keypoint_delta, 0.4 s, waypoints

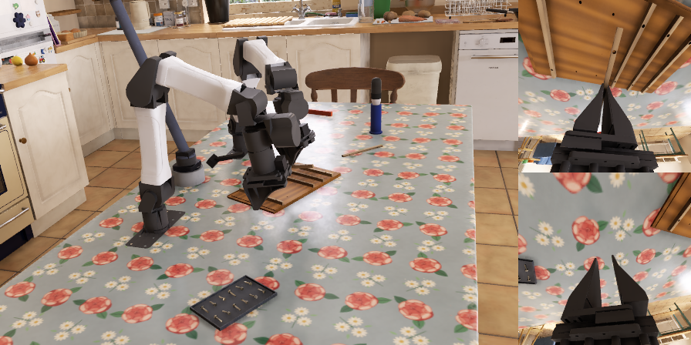R -46 537 1120, 16 98 8, 26 -12 96, 24. L 44 548 1384, 21 97 -8, 62 -8 78, 5. Camera 1389, -3 38 92, 100 7 0

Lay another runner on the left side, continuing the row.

R501497504511496487491505481 L513528511453508511456505519
